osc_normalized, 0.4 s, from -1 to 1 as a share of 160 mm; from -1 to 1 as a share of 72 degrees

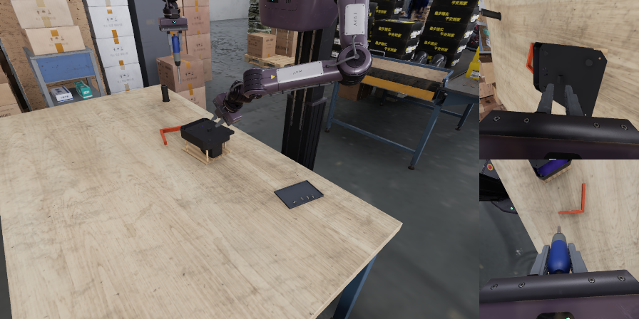R 389 -358 1142, 0 0 -100, 97 -25 0, 30. L 418 -22 929, 7 -66 -74, -9 74 -67, 18. Base. Camera 962 785 1394, -53 -64 -55, -78 63 1

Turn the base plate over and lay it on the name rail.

[0.000, -0.003, -0.001, 0.000, 0.000, 0.000, 1.00, 0.029, -0.192, 0.018, 0.387, 0.044, 0.002, 0.66, 0.000, 0.000, 0.000]
